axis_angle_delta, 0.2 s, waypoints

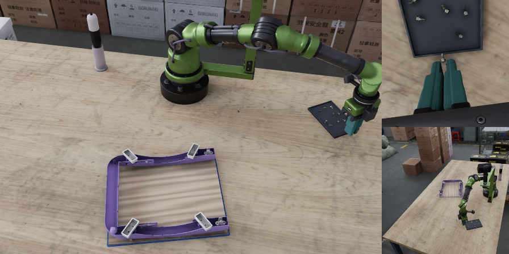R 138 552 38, -1 -1 -100, -60 80 0, 6. Camera 1114 230 961, -69 -13 -71, -18 98 0

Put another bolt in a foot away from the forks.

position: 1.7 -1.6 3.1; rotation: 0.11 -0.61 -0.79 2.6; gripper: 1.4
